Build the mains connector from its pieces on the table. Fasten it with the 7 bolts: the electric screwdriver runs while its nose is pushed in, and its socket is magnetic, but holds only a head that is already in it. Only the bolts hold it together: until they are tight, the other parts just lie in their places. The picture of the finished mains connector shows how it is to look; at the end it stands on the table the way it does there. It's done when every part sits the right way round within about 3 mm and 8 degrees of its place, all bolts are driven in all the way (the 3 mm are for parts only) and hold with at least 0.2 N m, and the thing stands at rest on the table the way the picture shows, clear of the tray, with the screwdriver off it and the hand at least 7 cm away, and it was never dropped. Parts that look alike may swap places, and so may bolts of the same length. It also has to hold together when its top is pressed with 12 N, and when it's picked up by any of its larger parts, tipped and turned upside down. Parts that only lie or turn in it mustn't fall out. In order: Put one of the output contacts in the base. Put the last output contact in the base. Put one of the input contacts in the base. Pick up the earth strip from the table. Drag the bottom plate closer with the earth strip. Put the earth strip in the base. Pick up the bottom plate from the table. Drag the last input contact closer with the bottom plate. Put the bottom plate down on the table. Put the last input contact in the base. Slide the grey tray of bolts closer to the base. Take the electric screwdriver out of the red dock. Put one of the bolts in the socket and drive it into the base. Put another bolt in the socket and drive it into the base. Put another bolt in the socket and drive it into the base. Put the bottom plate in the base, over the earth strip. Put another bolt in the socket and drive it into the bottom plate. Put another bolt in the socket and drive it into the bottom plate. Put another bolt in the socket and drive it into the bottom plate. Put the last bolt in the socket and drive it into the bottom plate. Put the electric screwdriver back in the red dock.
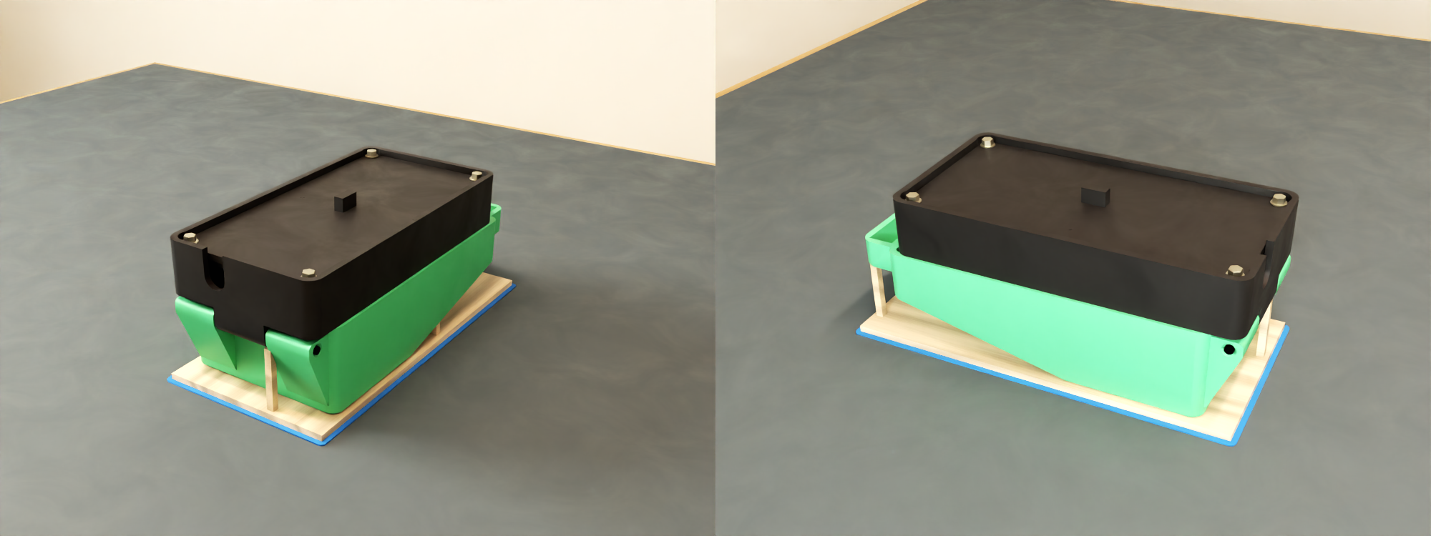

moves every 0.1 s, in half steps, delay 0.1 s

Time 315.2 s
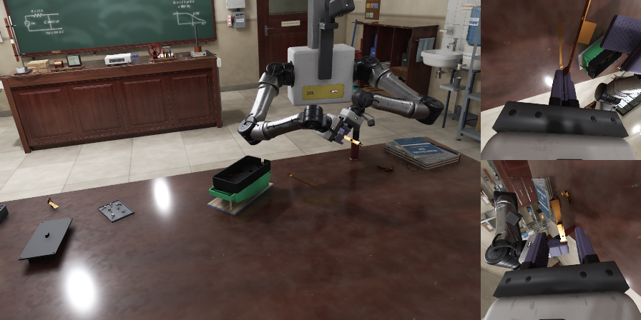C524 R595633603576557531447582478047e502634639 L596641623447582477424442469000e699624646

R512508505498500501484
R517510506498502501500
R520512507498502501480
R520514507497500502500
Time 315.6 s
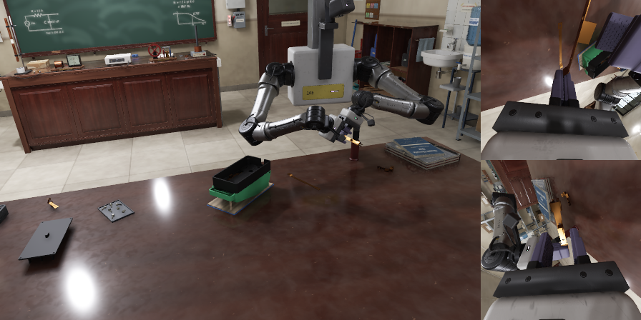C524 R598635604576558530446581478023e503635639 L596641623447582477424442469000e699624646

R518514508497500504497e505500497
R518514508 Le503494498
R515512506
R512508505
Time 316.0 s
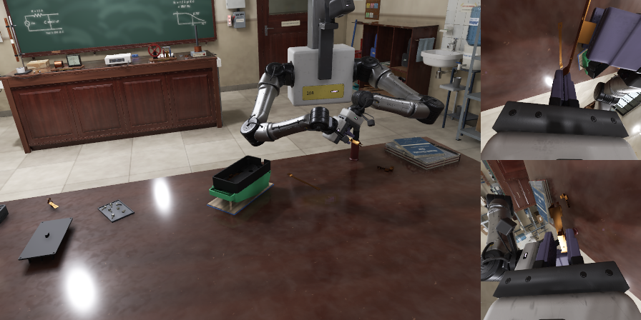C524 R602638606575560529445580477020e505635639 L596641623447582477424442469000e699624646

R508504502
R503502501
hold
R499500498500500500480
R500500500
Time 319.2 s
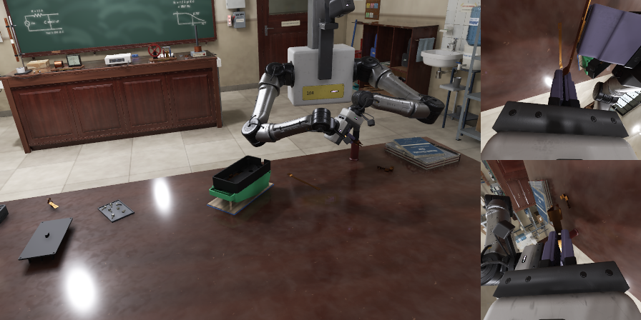C524 R603639606575560529445580477007e506636639 L596641623447581476424442469006e699624646

hold
hold
hold
L505490502
L513478507
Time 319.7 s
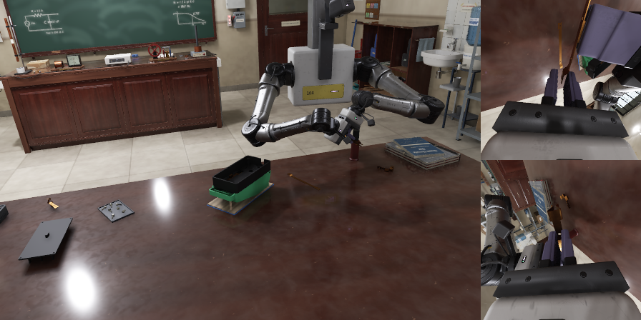C524 R603639606575560529445580477007e506636639 L596641623447582476424442469014e699623646

L526462510
L536448514
R493500499497496499500 L529458511
R483502498496492500500 L512480505
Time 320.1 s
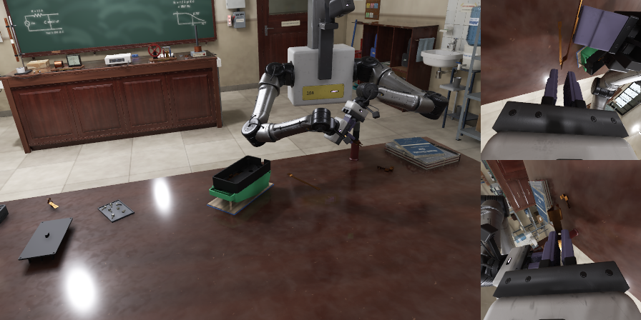C524 R603639606574560530445580476007e505636639 L603632626447582476424442469014e704618647

R463502495491484500500 L501494502
R446502494485476502500
R439504493483470503500 L503496501
R436506492481466504500 L503496501
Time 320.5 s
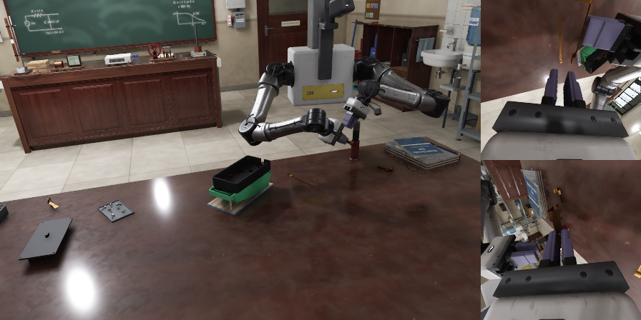C524 R593639605569564535450577460007e501634639 L603631626447582476424442469014e705617647

R434506493481466504500 L503496501
R434506493481468504500 L503496501
R434504493481468504500 L503494501
R434504493481466504500 L503494501
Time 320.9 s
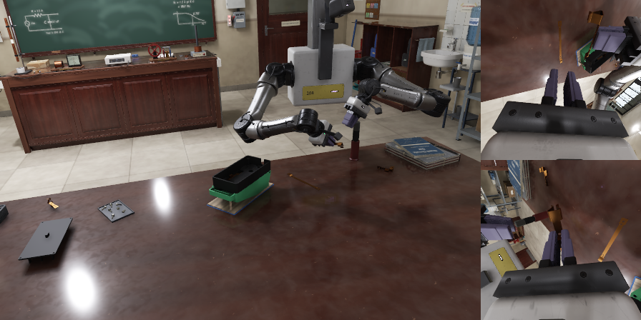C524 R580640604559569541459570441007e497631640 L603630626447582476424442469014e705617647

R433506491481466504500 L503496501
R433506491481468504500 L503496501
R433506491481468504500 L503496501
R433506491481466504500e468468504 L504496503
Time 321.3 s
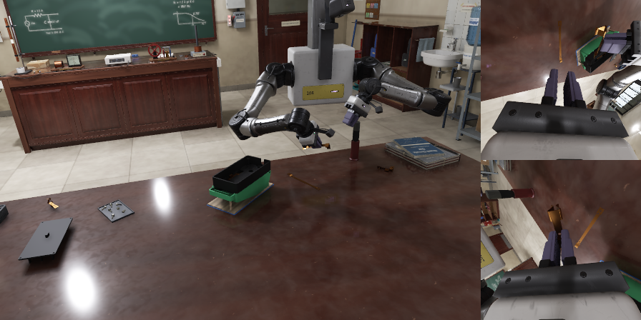C524 R566641602548576544475559424007e492628640 L604629627447582476424442469014e706616647

R433506491481466504500e461452504 L504496503
R432504490481468504500e457446506 L503494501
R432504490481468504500 L502496499
R432504490481468504500e466464510 L503496501
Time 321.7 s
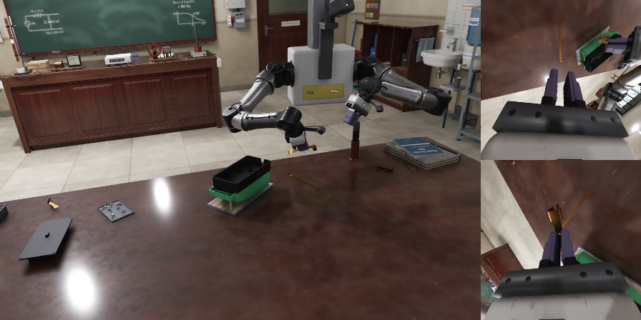C524 R552643600535583543494547412007e484619642 L605628627447582476424442469014e706616647

R434504489481468504500e465460511 L504494500
R432504490481466504500 L503494501
R432504490480466502500 L503496501
R435504490480468502500 L504496503
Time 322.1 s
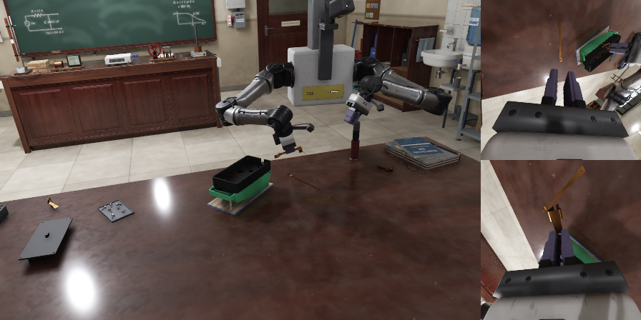C524 R535644598522590537518533407007e476612645 L605627627447582476424442469014e707615647

R435506490481468504500 L504496503
R434506489481466504500 L503496501
R433504487481466504500e472482523 L503496501
R434504489481468504500 L503496501
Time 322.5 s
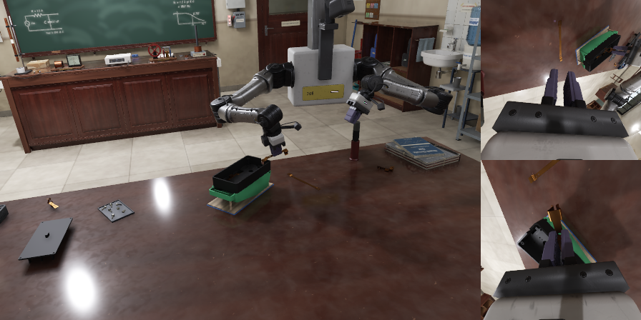C524 R523645596513595529538523410007e471610648 L606626627447582476424442469014e707615648

R434506489480468502500 L503496501
R434508489480468502500 L504496503
R434506489481468504500 L504494503
R436508488481466504500
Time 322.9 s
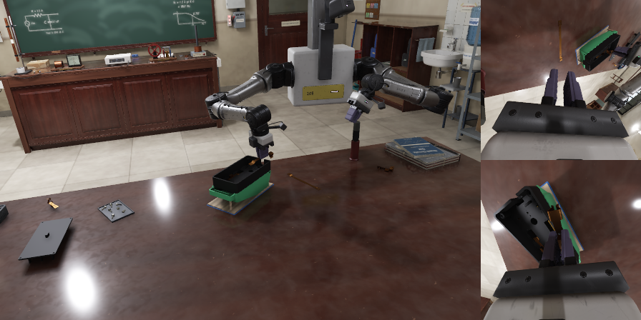C524 R507646593505598517560510421007e464607656 L607625628447582476424442469014e708614648

R436514488481466504500 L503496501
R439520489481468504500 L503496501
R449532492483474503500 L504494503
R461544492487480501500 L503494501
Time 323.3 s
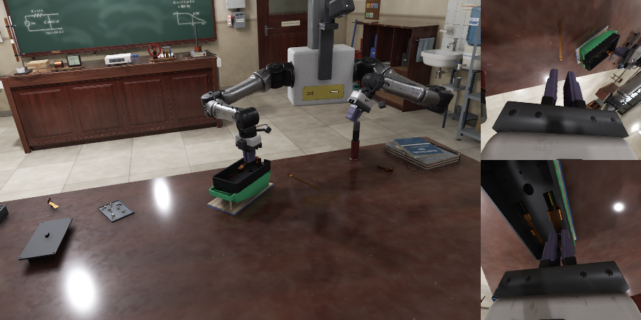C524 R496650591501600506575503434007e460607661 L607624628447582476424442469014e708613648

R476554495492488502500 L503494501
R489558497497494502500 L503496501
R497546499 L503496501
R500532500
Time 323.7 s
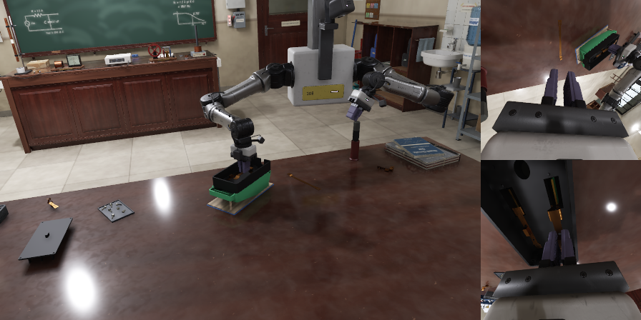C524 R491662590500600501580500440007e458610664 L608623628447582476424442469014e709613648

R500516500
R500506500
L500500500
hold
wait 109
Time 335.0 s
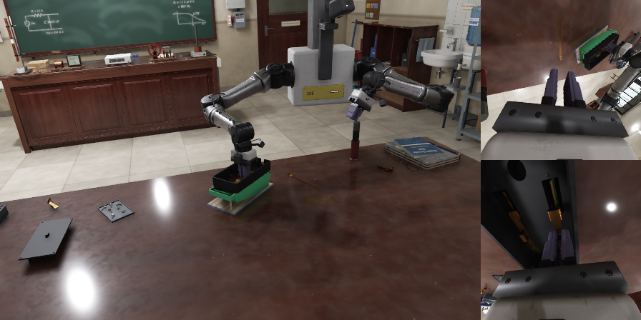C524 R491664590500600501580500440007e459611664 L608623628447582476424442469014e709613648

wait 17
R500506500
R500516500
R500524500502500499500
R500528500
R498522501
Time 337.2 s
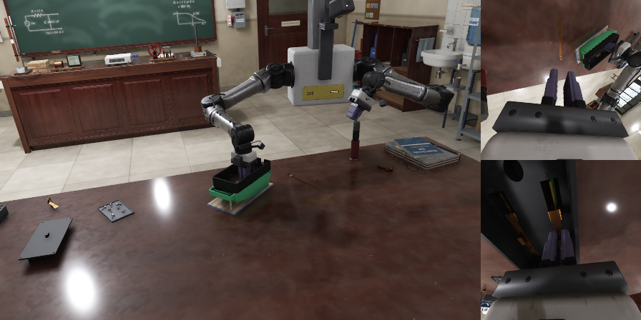C524 R491667590500600501580500440007e459612664 L608623628447582476424442469014e709613648

R498514501
R500508500
R501506502
R503504501500498500500
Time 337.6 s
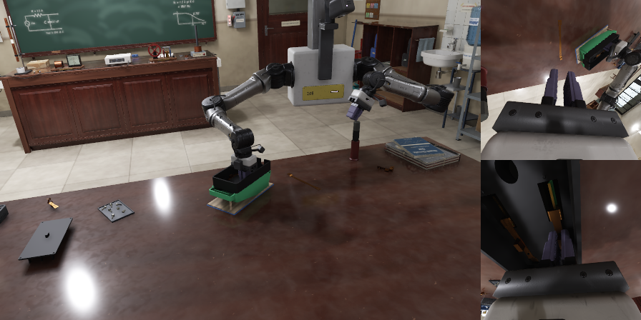C524 R491671590500600501580500440007e460614664 L608623628447582476424442469014e709613648

R502504499500496500500
R501502497
R498502497502502499500
R497502499502504499500
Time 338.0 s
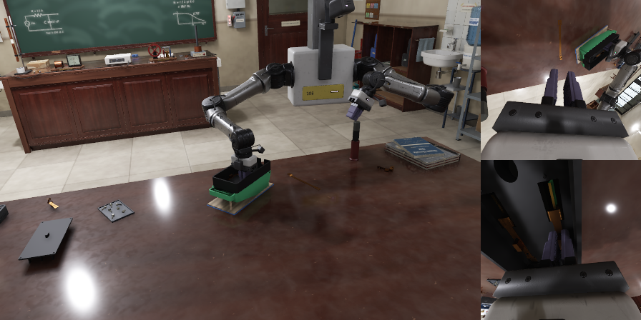C524 R491671589500600501581501442007e460614664 L608623628447582476424442469014e709613648

R497504502500506500500
R498504505
R499504507
R503504505
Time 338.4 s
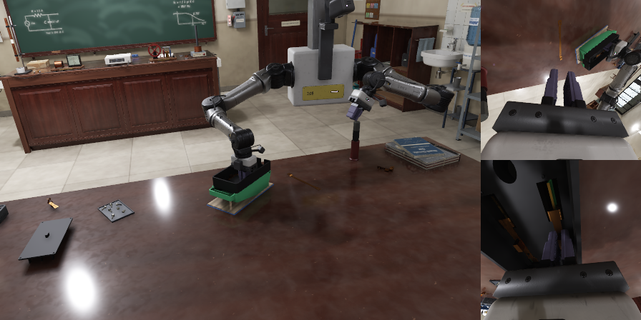C524 R491671590500600501580500439007e459614664 L608623628447582476424442469014e709613648

R505502504502498499500
R504502503502496499500
R503502501502496499500
R502502499
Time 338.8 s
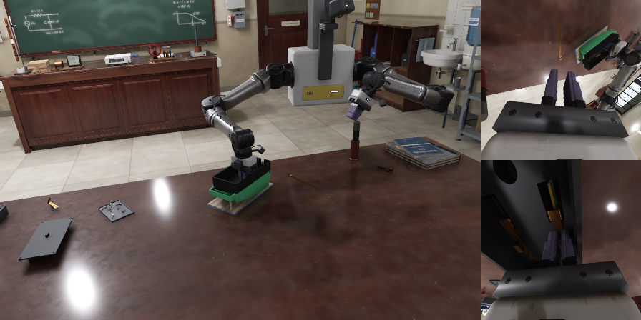C524 R491671590500600501580500440007e460614664 L608623628447582476424442469014e709613648

hold
R499502498500500500500
R498502501500502500500
hold
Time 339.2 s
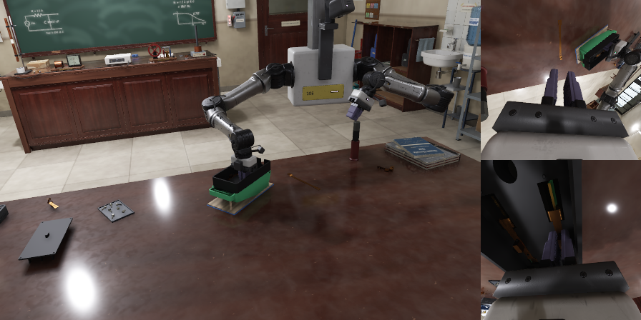C524 R491671590500600501580501440007e460614664 L608623628447582476424442469014e709613648

R499498503500502500500
R501500502
R500502500500498500500
R500504500
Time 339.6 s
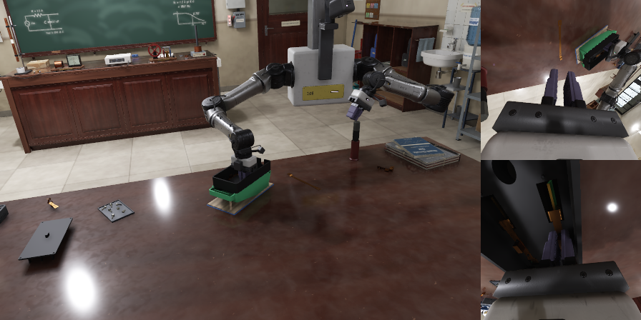C524 R491671590500600501580500440007e460614664 L608623628447582476424442469014e709613648

R500506500
hold
hold
R501504502
R501500502
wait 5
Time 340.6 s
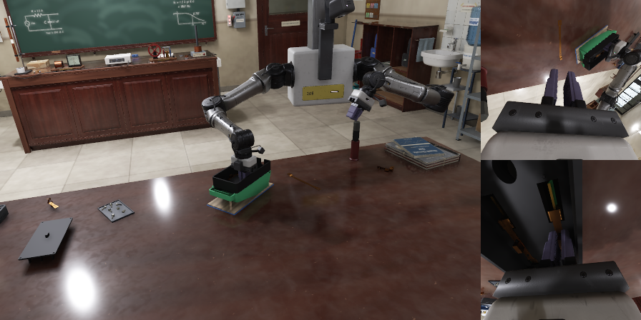C524 R491671590500600501580500440007e460614664 L608623628447582476424442469014e709613648

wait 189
R500500500502500499514
R500500500502500499507
R500500500500500500500
hold
hold
hold
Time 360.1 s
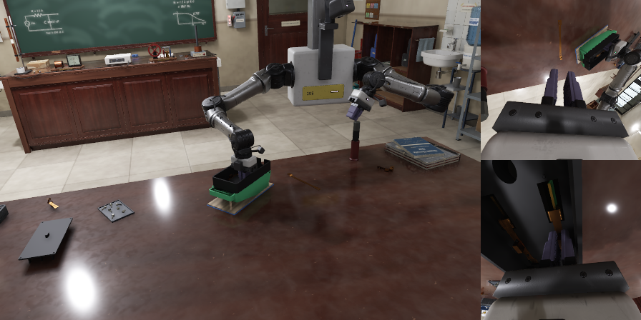C524 R491671590500600501580500440007e460614664 L608623628447582476424442469014e709613648

hold
hold
L500500500500502500500
L503504501499506498500
R500498500 L506508503496512497503
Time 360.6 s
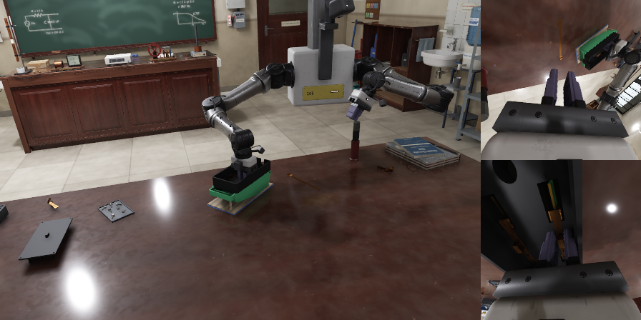C524 R491671590500600501580500440014e460614664 L608623628447582477424442471014e709613648

R501496502 L512514505494522497500
R501496502 L517520506493530495505
R500496500 L520524507492534493500e522498520
R500494500 L518524508492536493500
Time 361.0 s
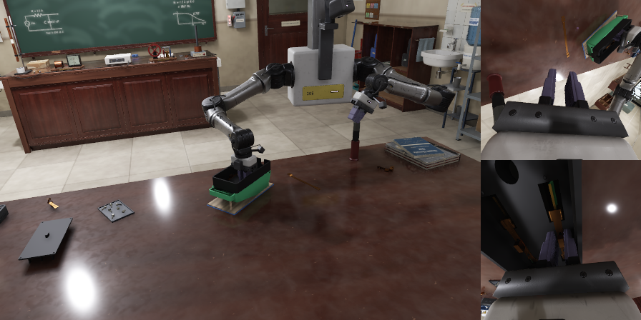C524 R491671590501600501580500440014e460614664 L611627630446583483417445490019e713613652

R500492500 L518524508492536493500
R500494500 L518524508492536493504
R500494500 L521524509491536491500
R500494500 L521524509489536492503
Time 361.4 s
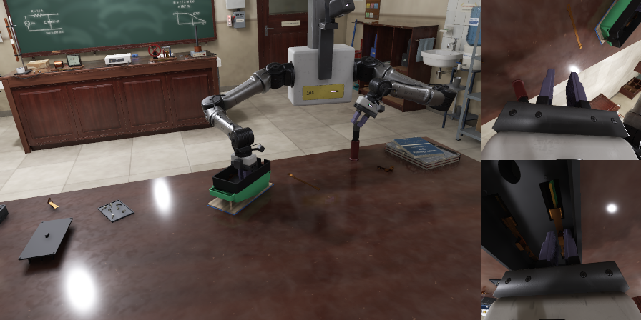C524 R491670590500600501580500440014e459613664 L615631631448585491415449513023e715613654

R499494498 L520524507490536494500
R499494498 L520524507492536493500
R500494500 L520524507491536491500
R500494500 L520524507491536491504
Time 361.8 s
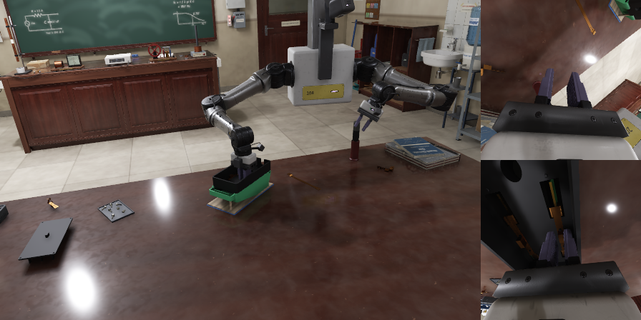C524 R491668590501600501580500440014e459613664 L619637633451587499419455539026e718614657

R500494500 L520524507492536493500
R500492500 L522524506492536493500
R500492500 L522524506489536492500
R500492500 L522524506489536492505
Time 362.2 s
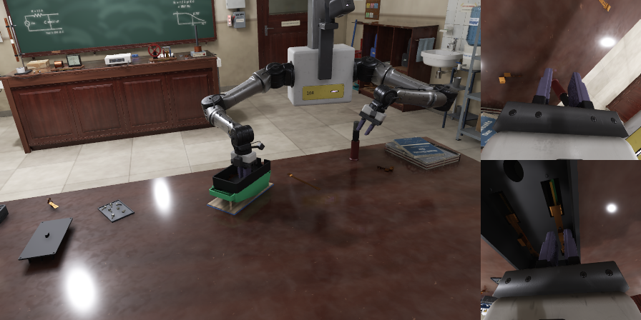C524 R491667590500600501580500440014e459612664 L624642634457590505431463562030e719615659

R500490500 L522524506492536493500
R500490500 L522524506492538493500
R500490500 L520524507491536491500
R500490500 L520524507491536491504
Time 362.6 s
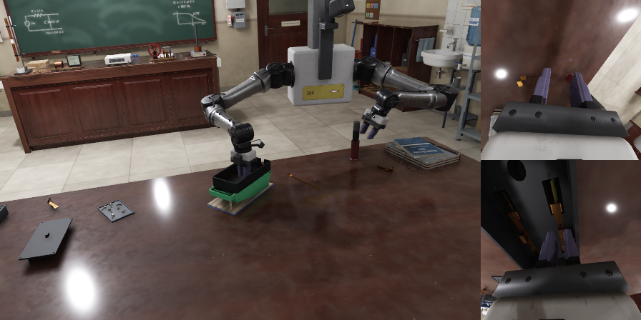C524 R491665590500600501580500440014e459612664 L628647635464593509449472581035e721615660

R500488500 L522524506491536491500
R501490502 L522524506490536494500
R501490502 L522524506490536494500e506494506
R500490500 L522524506491536491505
